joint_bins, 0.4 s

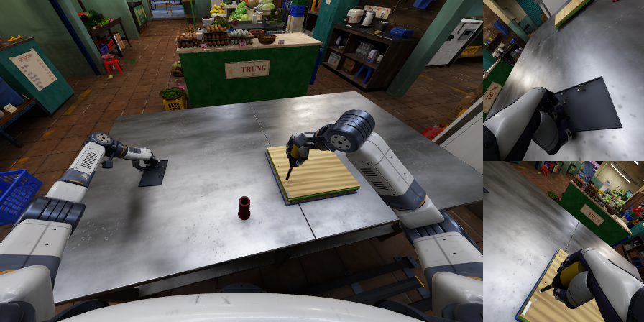R joints 41 43 -30 125 47 -93 36, 509 -182 190, 0 6 -100, 97 25 2, 27, tips 15 24 124, 24 65 125, 5 66 125, -10 43 56, -22 42 51. L joints 48 41 -28 43 86 -79 -83, 616 433 0, 1 -1 -100, -45 89 -2, 3, tips 18 -34 106, 18 -61 108, 6 -44 74, -10 -41 66, -21 -39 59. Torso joints 648. Base. Head 0 48. Camera 129 0 598, 67 0 -74, 0 -100 0

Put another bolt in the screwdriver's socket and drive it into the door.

128 128 128 128 128 128 128 31 128 128 128 128 128 128 128 128 128 128 128 128 128 128 128 129 126 127 128 127 129 129 11 128 129 128 128 128 128 128 128 128 128 128 128 128 128 128 128 128 128 128 128 128
